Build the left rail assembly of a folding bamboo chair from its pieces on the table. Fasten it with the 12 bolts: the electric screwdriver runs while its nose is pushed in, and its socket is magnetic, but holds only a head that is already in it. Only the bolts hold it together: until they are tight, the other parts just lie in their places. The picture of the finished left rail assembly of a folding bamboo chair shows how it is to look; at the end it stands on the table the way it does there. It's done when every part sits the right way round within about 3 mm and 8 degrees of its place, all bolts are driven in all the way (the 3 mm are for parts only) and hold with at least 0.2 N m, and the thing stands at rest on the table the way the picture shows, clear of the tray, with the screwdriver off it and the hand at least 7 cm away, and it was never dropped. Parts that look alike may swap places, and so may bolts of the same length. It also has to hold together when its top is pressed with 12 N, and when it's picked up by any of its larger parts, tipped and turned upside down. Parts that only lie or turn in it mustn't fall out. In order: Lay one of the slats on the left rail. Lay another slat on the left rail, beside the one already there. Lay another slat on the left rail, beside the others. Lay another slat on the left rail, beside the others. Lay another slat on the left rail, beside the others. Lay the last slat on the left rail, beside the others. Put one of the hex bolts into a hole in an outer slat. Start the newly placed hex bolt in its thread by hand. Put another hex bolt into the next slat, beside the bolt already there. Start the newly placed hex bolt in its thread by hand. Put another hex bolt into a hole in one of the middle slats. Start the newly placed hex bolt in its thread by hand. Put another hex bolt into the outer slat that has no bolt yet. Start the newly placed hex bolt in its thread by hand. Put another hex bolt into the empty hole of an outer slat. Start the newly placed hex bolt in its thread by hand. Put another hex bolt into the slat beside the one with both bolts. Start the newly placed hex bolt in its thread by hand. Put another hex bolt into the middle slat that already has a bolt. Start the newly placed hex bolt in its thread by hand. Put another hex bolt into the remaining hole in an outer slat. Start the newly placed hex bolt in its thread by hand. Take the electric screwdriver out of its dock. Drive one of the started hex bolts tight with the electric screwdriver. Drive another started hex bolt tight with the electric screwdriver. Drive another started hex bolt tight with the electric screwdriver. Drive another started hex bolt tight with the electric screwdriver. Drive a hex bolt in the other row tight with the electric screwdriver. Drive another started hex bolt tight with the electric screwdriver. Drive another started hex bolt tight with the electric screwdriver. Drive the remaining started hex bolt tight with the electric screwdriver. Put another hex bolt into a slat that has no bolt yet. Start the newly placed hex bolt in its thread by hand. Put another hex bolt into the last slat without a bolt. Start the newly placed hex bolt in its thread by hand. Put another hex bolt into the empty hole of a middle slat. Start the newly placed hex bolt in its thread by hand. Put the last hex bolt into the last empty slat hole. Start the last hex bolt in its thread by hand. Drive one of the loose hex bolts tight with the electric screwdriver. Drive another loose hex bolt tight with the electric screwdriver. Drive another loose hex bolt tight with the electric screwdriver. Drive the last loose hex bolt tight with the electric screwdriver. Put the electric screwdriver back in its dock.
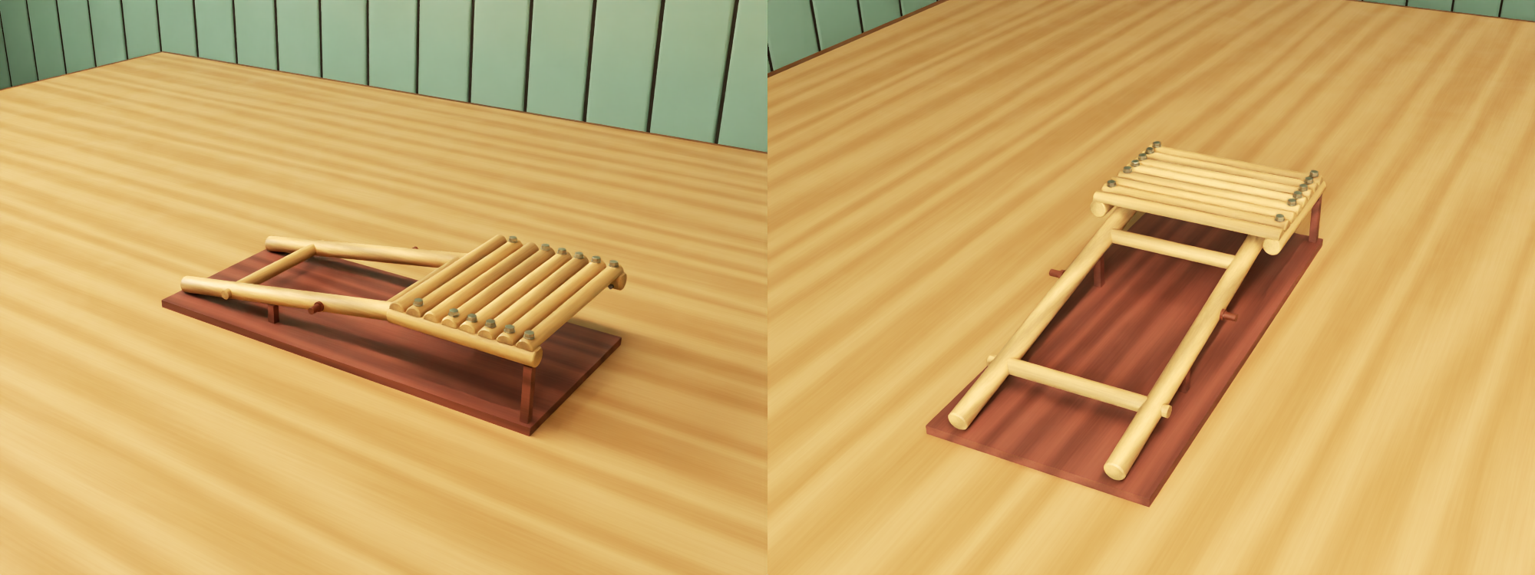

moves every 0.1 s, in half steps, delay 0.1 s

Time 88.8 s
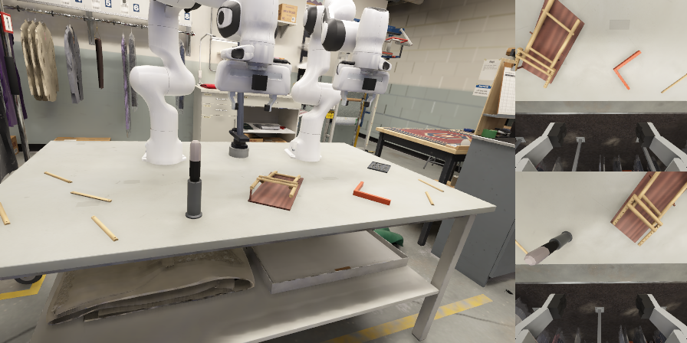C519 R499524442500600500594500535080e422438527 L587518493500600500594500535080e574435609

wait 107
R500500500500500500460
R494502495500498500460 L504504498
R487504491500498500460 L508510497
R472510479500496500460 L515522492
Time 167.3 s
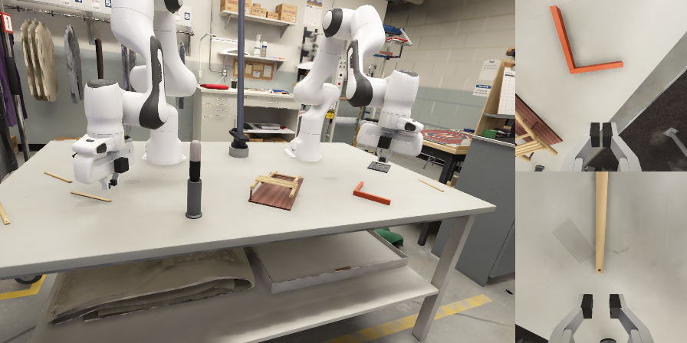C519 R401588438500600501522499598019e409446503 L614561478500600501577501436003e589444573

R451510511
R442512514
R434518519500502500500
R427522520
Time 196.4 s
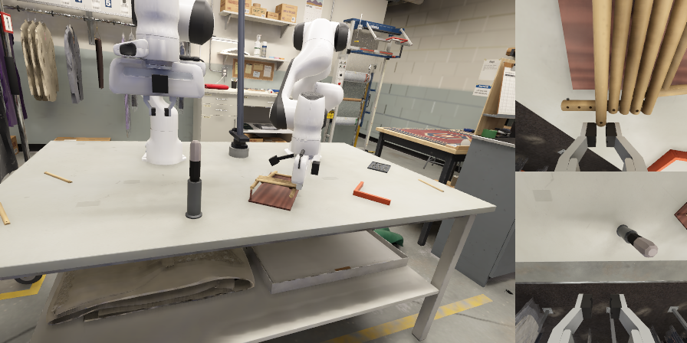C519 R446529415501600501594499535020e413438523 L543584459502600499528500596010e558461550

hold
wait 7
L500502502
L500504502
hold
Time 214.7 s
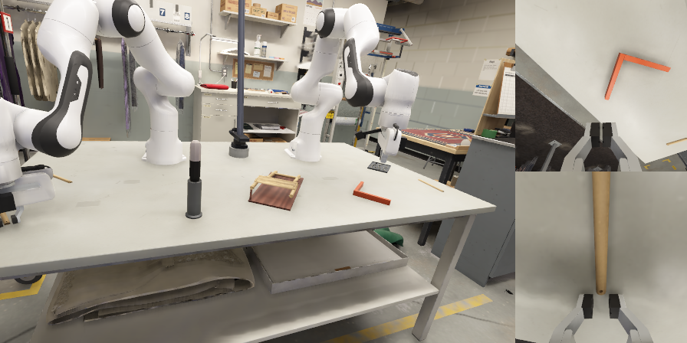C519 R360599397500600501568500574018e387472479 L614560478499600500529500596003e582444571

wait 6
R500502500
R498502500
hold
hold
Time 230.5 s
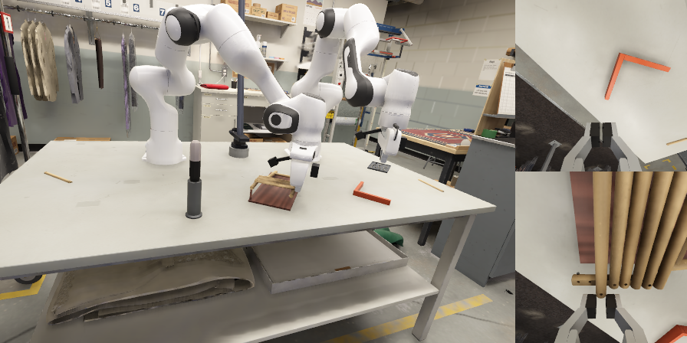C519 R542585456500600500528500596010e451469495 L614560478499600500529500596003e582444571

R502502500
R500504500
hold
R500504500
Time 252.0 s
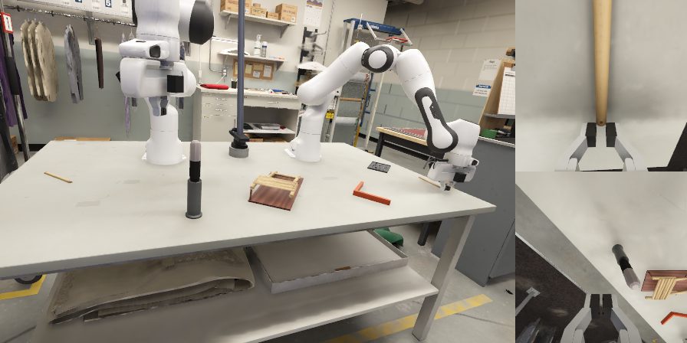C519 R446528415500600501529499596003e413438523 L711596523499600500597501523011e630472565

L469438493500494500500
L453444485502492500500
L438452475502488502500
L421468467502486502500
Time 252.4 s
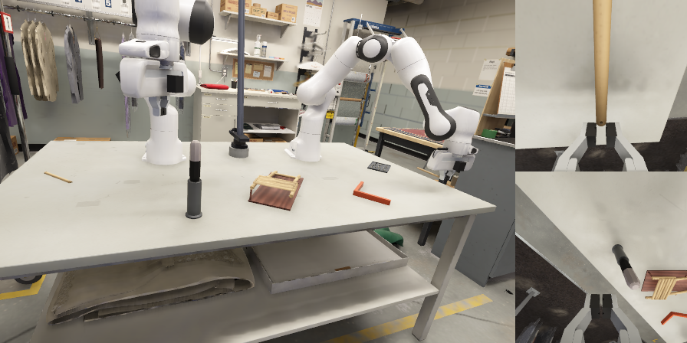C519 R446528415500600501529499596003e413438523 L704584521500600500596500528011e622463568

L410484462500484500500
L402496457500484500500
L402500457502484500500
L400500457502484502500
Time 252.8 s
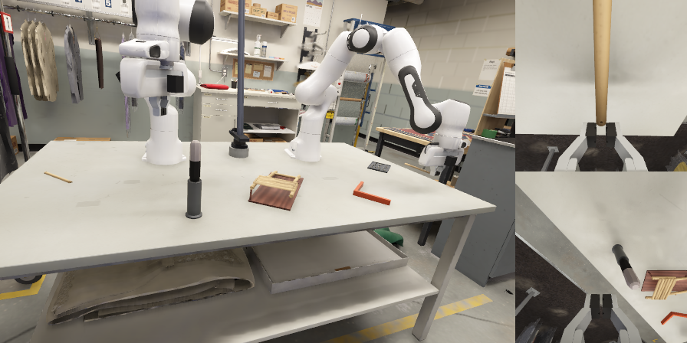C519 R446528415500600501529499596003e413438523 L686579513500600500592500539011e612456567

L398502459500484502500
L398502459500484500500
L398504459500484500500
L398500459500484500500
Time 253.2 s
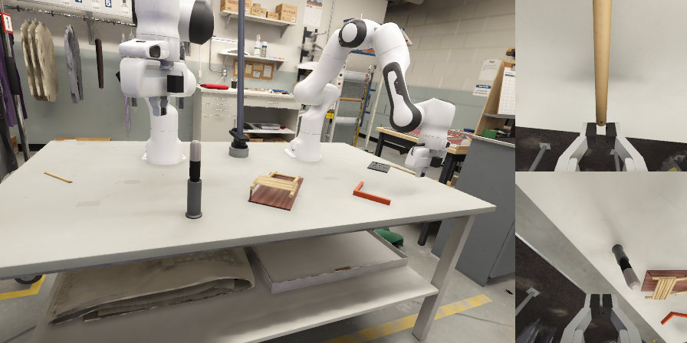C519 R446528415500600501529499596003e413438523 L666580504500600500587500550011e603452566

L398498461500484502500
L398496461500484502500
L402500461500484500500
L402502459500484500500
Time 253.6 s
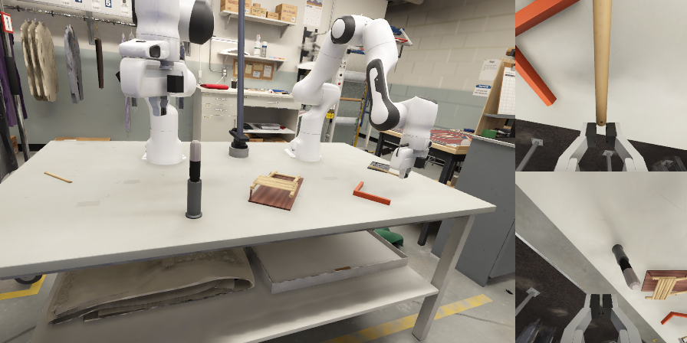C519 R446528415500600501529499596003e413438523 L644579495499600500579500561011e595450565

L402502457500484502500
L402502457500484502500
L402502459500484500500
L400500461500484500500
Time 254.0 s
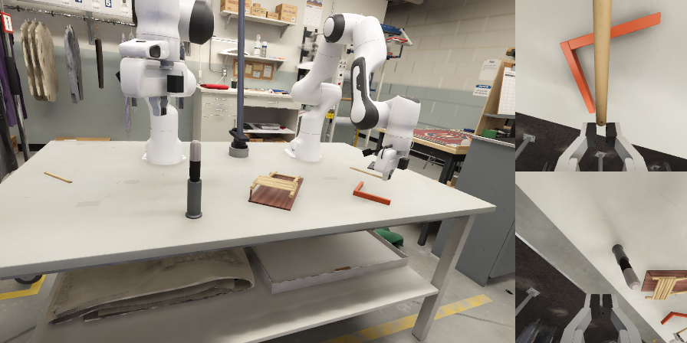C519 R446528415500600501529499596003e413438523 L624580487499600500571500570011e588449563

L400498461500484500500
L400496461500484500500
L400496461500484500500
L401496463500484502500
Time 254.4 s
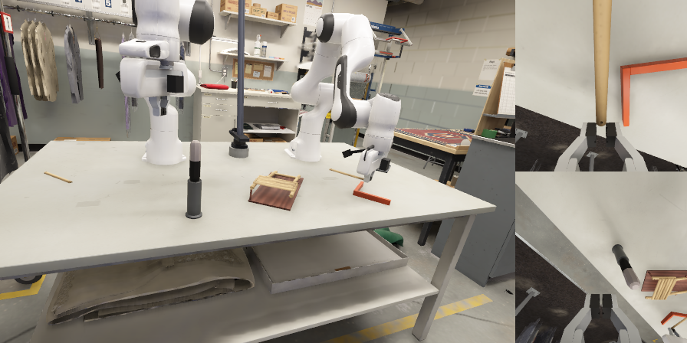C519 R446528415500600501529499596003e413438523 L603579478500600500562500579011e580450560

L401494465500484502500
L401492465500484500500
L399492463500484500500
L400494461500484500500
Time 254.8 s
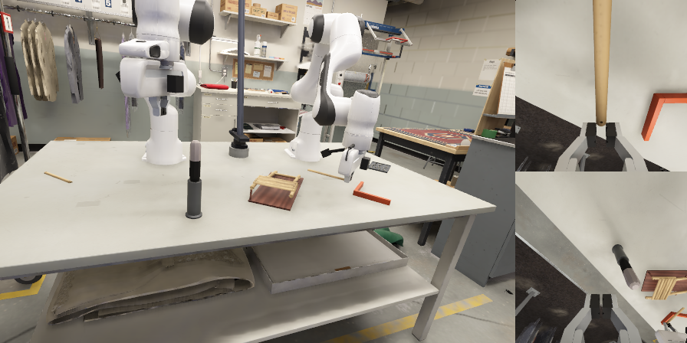C519 R446528415500600501529499596003e413438523 L583578470500600500551500586011e573452558

L398492459498484502500
L400488459498484502500
L403486463500484500500
L409490466500484500500
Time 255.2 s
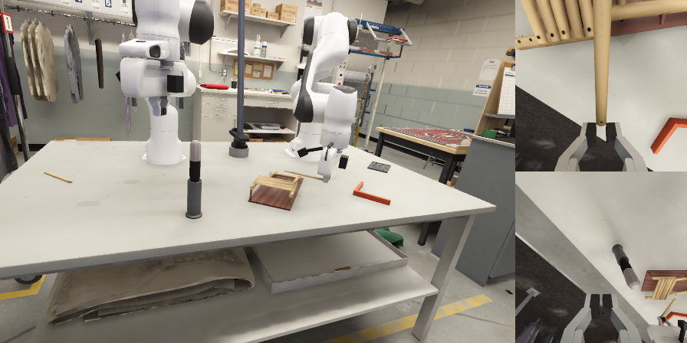C519 R446528415500600501529499596003e413438523 L562577461499600500540500592011e566455555

L417496471500486500500
L434502477498490500500
L452502483498492502500
L473506491
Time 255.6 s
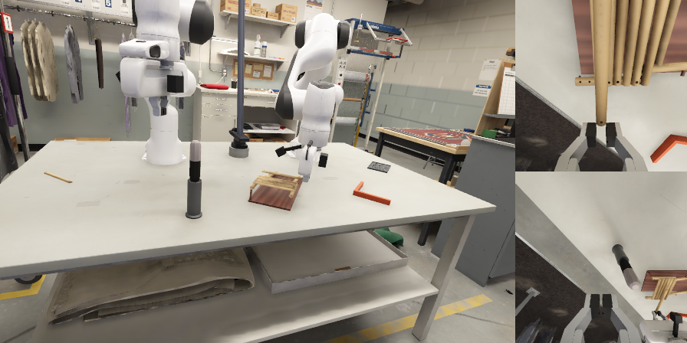C519 R446528415500600501529499596003e413438523 L545575455500600500530500595011e559459552

L487508495
L494508497500500500500
hold
hold
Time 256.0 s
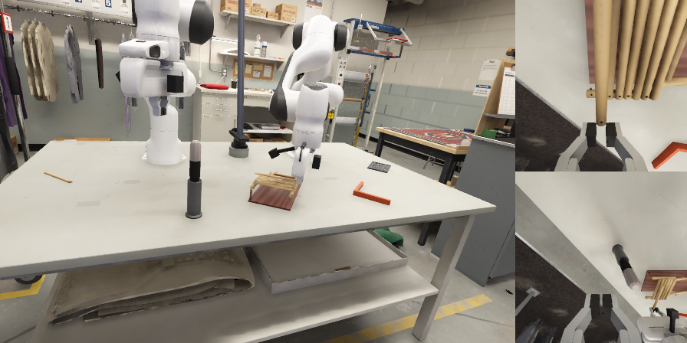C519 R446528415500600501529499596003e413438523 L541577453500600500528500596011e557461551

hold
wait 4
L500504500
L500510502
L500520502
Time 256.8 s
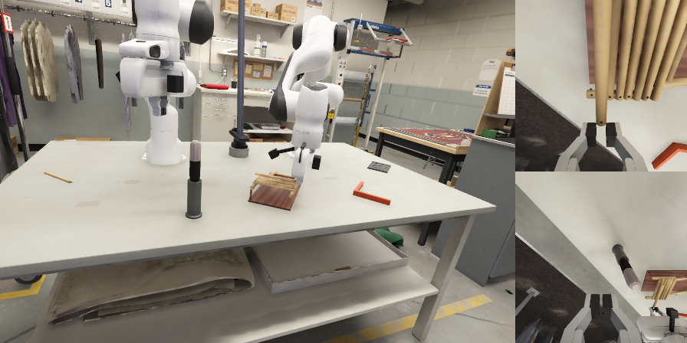C519 R446528415500600501529499596003e413438523 L541577453500600500528500596011e557461550

L498528500
L498528498
L498522498
L500512498
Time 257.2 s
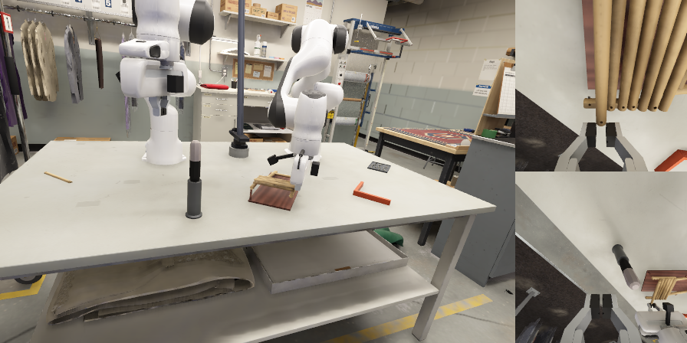C519 R446528415500600501529499596003e413438523 L541583453500600500528500596011e557464548

L500508500
hold
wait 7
L500502500
hold
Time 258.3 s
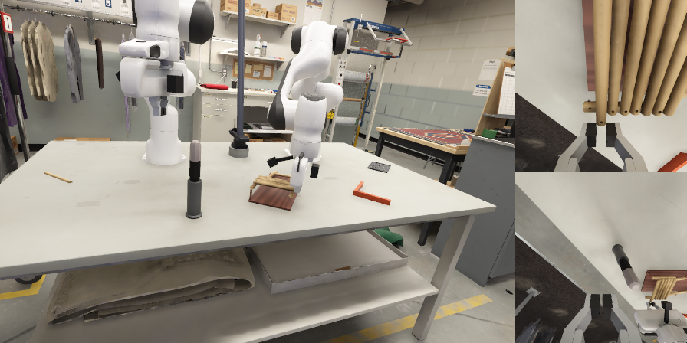C519 R446528415500600501529499596003e413438523 L541584453500600500528500596011e556465548

L500504500
L500504500
hold
L500502500
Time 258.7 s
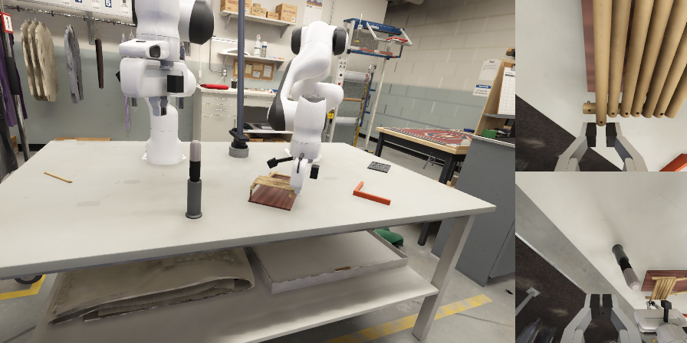C519 R446528415500600501529499596003e413438523 L541585453500600500528500596011e556465547

L500502500
L500504500
L498504500
L500504500
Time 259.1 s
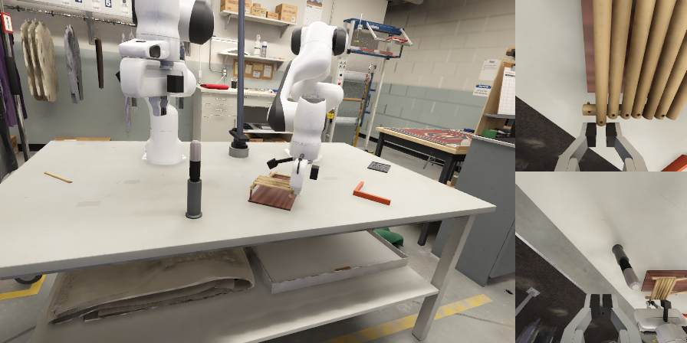C519 R446528415500600501529499596003e413438523 L541585453500600500528500596011e556465547

hold
L500502498
L500502498
hold
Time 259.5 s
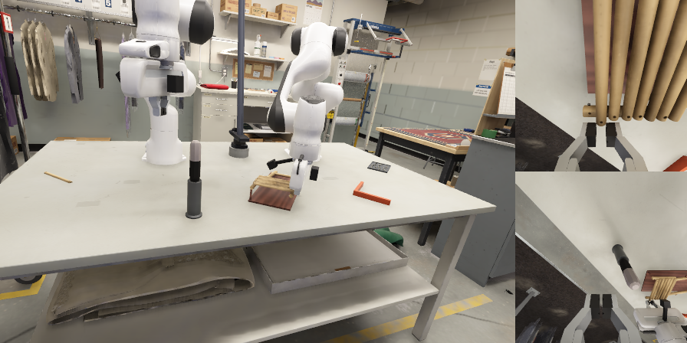C519 R446528415500600501529499596003e413438523 L541586453500600500528500596011e556466547

L502502500
hold
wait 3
L500500500500500500514
L500500500500500500505
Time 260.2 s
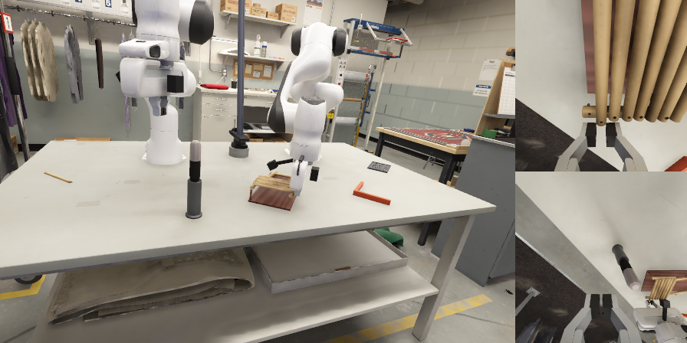C519 R446528415500600501529499596003e413438523 L541586453500600500528500596011e556466546

hold
hold
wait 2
L504500498
L506500497
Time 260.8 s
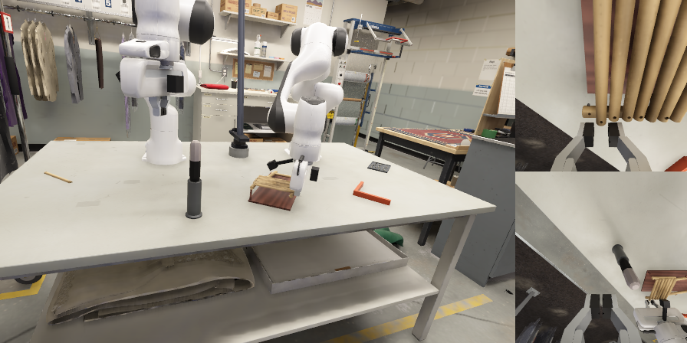C519 R446528415500600501529499596003e413438523 L541586453499600500528500596016e556466546

L508500497
L506500499500502500500
L506500499
hold
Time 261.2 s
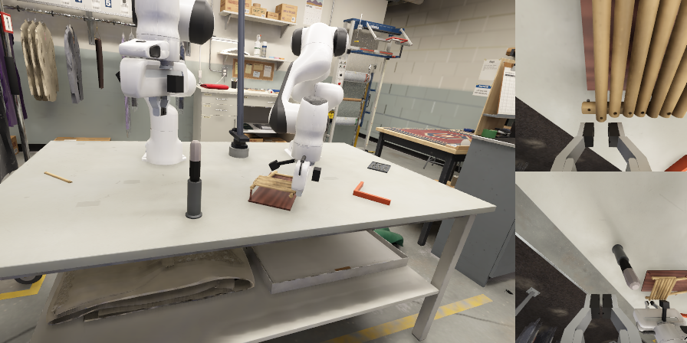C519 R446528415500600501529499596003e413438523 L542586452500600500529500596016e557466546

hold
L500500500500500500490
hold
hold
hold
